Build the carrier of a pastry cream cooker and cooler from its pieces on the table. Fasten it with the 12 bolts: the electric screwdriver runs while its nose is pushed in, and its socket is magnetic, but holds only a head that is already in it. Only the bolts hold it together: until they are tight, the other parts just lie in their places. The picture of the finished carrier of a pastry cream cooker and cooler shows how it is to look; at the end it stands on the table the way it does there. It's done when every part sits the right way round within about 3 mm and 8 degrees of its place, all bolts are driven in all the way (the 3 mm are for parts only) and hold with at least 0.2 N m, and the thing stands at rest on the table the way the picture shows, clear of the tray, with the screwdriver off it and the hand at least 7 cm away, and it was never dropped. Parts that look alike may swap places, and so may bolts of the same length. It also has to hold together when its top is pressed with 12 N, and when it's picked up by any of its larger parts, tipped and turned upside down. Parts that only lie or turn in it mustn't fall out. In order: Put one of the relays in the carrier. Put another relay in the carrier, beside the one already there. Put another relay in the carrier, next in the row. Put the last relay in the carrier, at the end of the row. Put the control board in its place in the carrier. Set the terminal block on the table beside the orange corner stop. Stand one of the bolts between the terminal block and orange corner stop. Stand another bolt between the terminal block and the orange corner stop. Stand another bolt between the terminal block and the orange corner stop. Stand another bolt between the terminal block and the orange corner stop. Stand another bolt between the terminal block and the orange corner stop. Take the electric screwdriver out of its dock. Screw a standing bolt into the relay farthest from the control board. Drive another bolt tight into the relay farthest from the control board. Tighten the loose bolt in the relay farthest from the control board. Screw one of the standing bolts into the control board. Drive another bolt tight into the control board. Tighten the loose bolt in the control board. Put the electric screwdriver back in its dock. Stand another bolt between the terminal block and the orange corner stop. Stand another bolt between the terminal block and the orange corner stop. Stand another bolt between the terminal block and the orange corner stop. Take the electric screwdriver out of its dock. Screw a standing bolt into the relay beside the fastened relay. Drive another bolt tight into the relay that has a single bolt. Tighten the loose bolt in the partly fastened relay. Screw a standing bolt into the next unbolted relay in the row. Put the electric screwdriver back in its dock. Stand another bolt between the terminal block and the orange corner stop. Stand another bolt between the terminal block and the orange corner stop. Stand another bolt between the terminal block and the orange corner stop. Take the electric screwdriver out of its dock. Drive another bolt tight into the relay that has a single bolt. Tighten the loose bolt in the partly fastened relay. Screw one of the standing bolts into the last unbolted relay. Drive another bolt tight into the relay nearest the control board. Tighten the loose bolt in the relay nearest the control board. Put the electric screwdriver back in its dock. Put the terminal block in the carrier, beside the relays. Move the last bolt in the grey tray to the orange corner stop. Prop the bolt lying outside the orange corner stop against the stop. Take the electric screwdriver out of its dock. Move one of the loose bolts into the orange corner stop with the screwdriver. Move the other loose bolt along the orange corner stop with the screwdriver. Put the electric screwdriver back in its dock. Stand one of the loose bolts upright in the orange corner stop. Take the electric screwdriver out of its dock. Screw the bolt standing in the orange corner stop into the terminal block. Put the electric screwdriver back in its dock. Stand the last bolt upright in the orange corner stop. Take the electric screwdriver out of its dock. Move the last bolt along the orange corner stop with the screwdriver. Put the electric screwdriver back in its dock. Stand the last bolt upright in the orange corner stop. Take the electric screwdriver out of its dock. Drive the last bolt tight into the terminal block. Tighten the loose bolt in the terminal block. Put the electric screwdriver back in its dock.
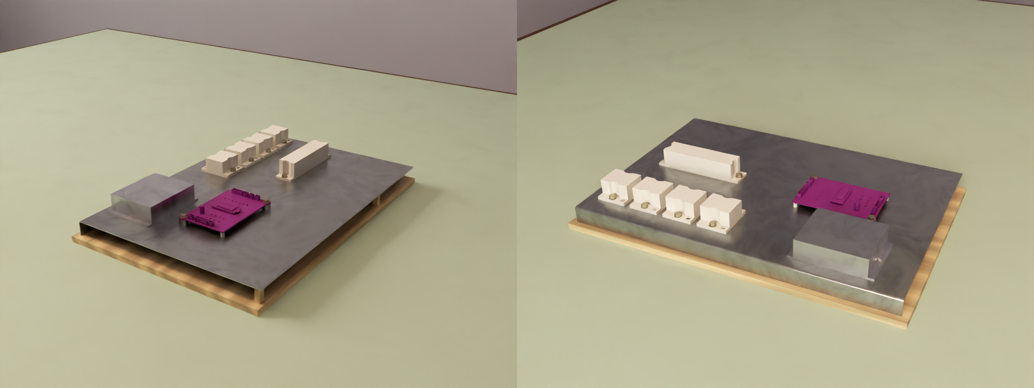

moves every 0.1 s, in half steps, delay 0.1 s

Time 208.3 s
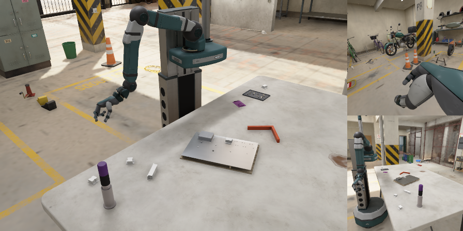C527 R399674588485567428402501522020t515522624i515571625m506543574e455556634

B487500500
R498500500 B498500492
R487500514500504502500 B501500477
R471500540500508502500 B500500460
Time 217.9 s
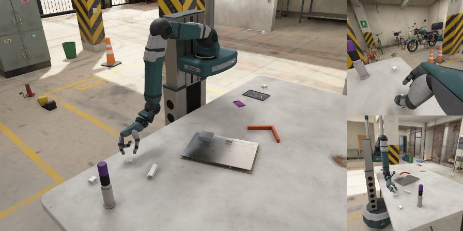C527 R445682519505568427400500494020t515522624i515571625m506543574e486562578

R498536501500500500500
R498526501
R499522503
R499514503
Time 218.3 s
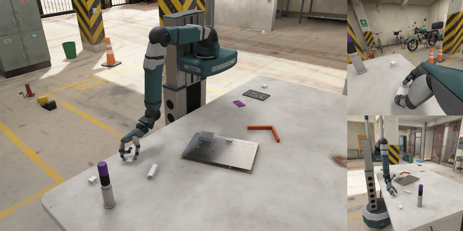C527 R445690520504568427400500494020t515522624i515571625m506543574e484571576

hold
R500500500
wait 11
Rt500502500i500499500
Rt500505500i500496500
hold
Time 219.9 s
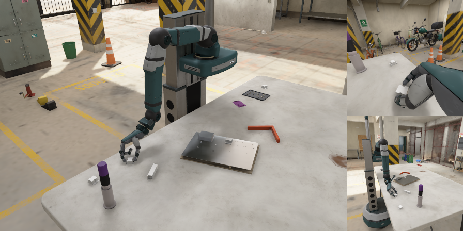C527 R445691520504568427400500494019t515523624i515571625m506543574e484571576

Rt500504500i500496500
Rt500504500i500496500
Ri500496500
Rt500503500i500496500
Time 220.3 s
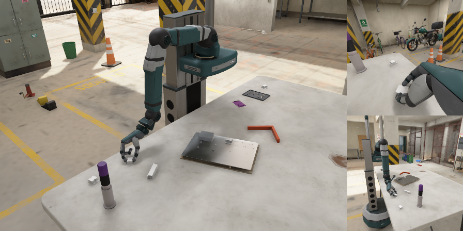C527 R445691520504568427400500494010t515529624i516565625m506543574e484571576

Rt500503500i500496500
Rt500504500i499500500
Rt500502499i500498499
Rt500505498i501494498m500500497
hold
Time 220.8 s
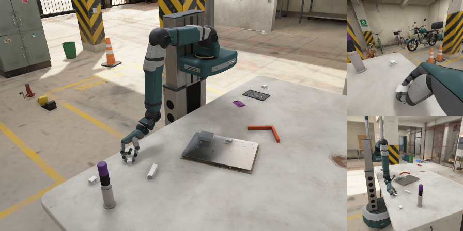C527 R445691520504568427400500494008t515531624i515564625m506543574e484571576

Rt500505499i501494499m500500497
Rm500500497
Rm500500497
Rm500500497
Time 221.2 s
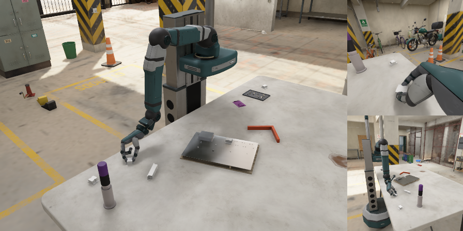C527 R445691520504568427400500494007t515531624i516562625m507543571e484571576

Rt500506499m500500497
Rm500500497
Ri500494499m500500497
Rm500501498
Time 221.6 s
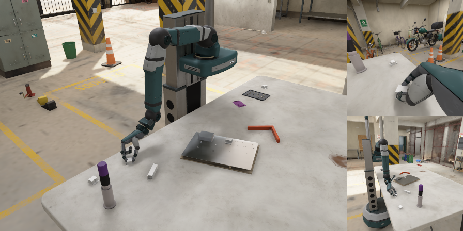C527 R445691520504568427400500494006t515532624i516562625m507543566e484571576

hold
Rm500501499
R500496500
R502480499
R507462496506496501500t501506498i501494498
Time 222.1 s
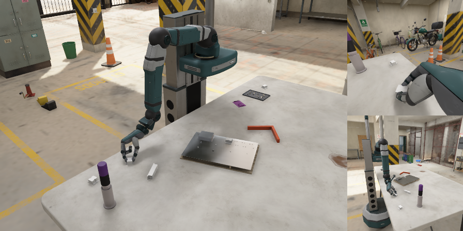C527 R445689520504568427400500494007t515531624i515562626m507544564e484569576

R522456490519484504500
R538456484533474506500
R549464479541466506500
R555472477543460507500
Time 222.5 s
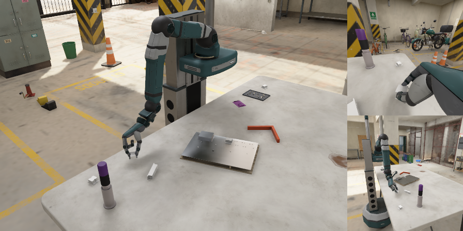C527 R450681518511580441402499480007t515531624i515562625m507545564e488559577

R558478475543456507500t500506499
R559480477542454508500
R562482477541452506500
R565486478538452506500
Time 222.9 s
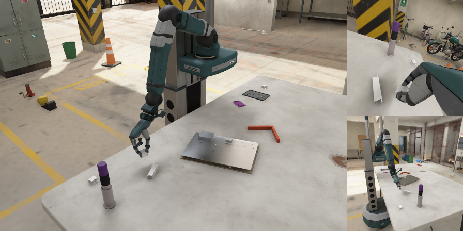C527 R465677514521596479416506446007t515531624i515562625m507545564e498547576

R569490480537450504500
R570494482536448503500
R572498485534448504500
R575498490531448503500
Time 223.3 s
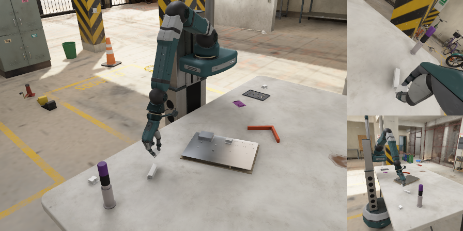C527 R477676512520598509438520424007t515532624i515562625m507545564e504544573

R576498494530446501500
R574500496530446501500
R575502497529446500500
R575502500528446498500
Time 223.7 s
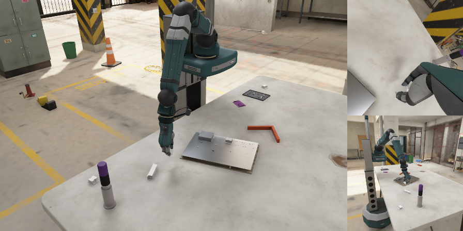C527 R493675513509592537473538412007t515532624i515562625m507545564e511545569

R573502501528446498500
R573504504527444496500
R572504507527444496500
R571502508525446495500
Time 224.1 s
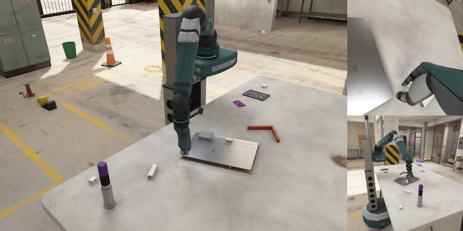C527 R510676514488582557515558420007t515532624i515562625m507545564e522549563

R568502512524446493500
R566504516524444493500
R563504518523444492500
R562504521525446490500
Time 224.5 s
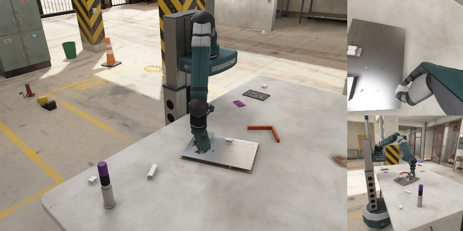C527 R524676518466572561548569445007t515532624i515562625m507545564e532554560

R561502519525446490500
R561504519525446488500
R559502523525446488500
R558500526527446486500
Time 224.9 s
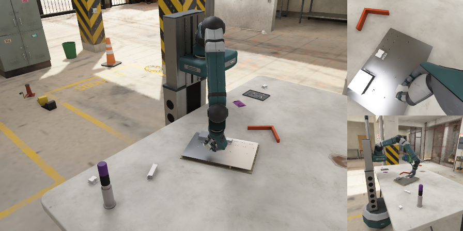C527 R536676521449565556567571478007t515532624i515562625m507545564e539558557

R556500525527448486500
R556500525528448484500
R555502528528448484500
R555502531529450483500
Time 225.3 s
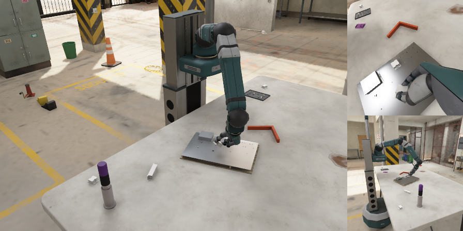C527 R548676526435562545575562522007t515532624i515562625m507545564e550564556

R550500534532452483500
R545500535533452480500
R541502532533454480500
R541504532534456479500
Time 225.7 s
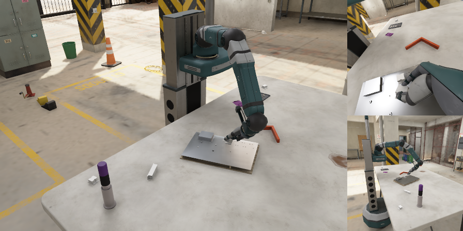C527 R560676534429562533564539566006t515532624i515562625m507545564e563573557

R540504534536456478500
R537508533534460479500
R530516526530470484500
R521524520524478489500
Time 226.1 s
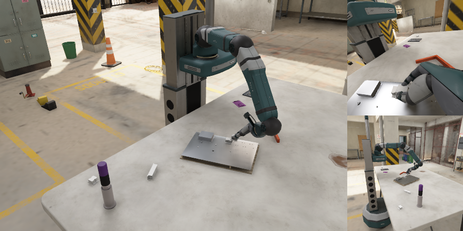C527 R568678541430565528545511589006t515532624i515562625m507545564e571581559

R510526510513488494500
R502522503
R500512500
hold
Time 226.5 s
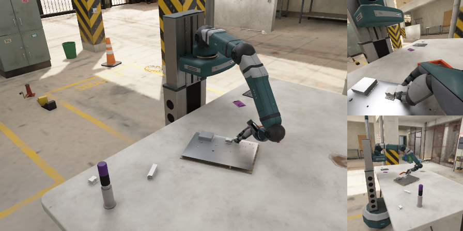C527 R570683542430566528541504591006t515532624i515562625m507545564e573588559

hold
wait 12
R498502501
R497504499
R497506499
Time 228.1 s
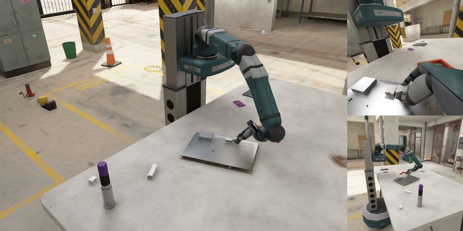C527 R570683542430566528541505591006t515532624i515562625m507545564e573587559

R500506500
R500506500
R500506500
R500506500
